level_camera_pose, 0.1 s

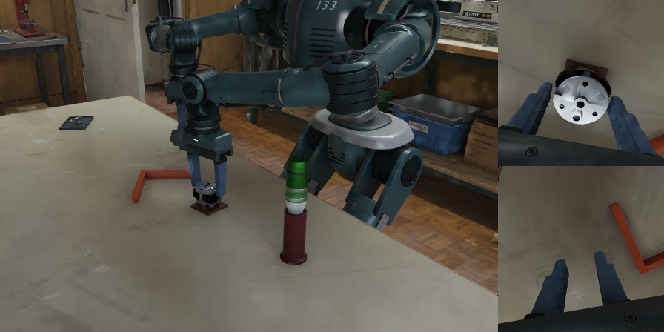R -151 394 1152, 0 100 0, -23 0 -97, 31. L -83 447 936, 4 100 -1, -74 3 67, 64. Base. Camera 499, 0 40 92, 100 0 0
R462598538500600500477500403031 L479612484504600499426503567064 B500500500

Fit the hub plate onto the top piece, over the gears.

L479612484504600499426503567072
